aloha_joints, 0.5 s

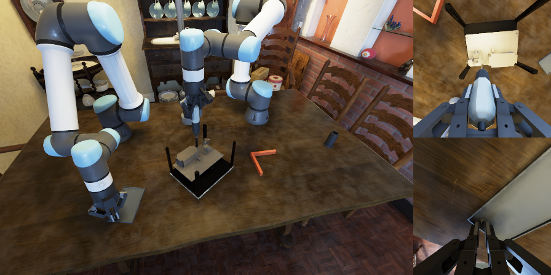R joints -9 17 129 157 89 -37, 567 -356 791, 20 -1 -98, -47 88 -10, 10. L joints 43 0 102 102 90 -107, 321 -5 1025, -1 0 -100, 50 -87 -1, 32. Camera 957 -89 1446, -74 15 -66, 20 98 0
[0.747, -0.003, 1.786, 1.776, 1.571, -1.873, 0.38, -0.151, 0.296, 2.243, 2.740, 1.548, -0.650, 0.12]

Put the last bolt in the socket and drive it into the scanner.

[0.748, -0.004, 1.782, 1.771, 1.572, -1.873, 0.26, -0.151, 0.297, 2.243, 2.740, 1.548, -0.650, 0.09]
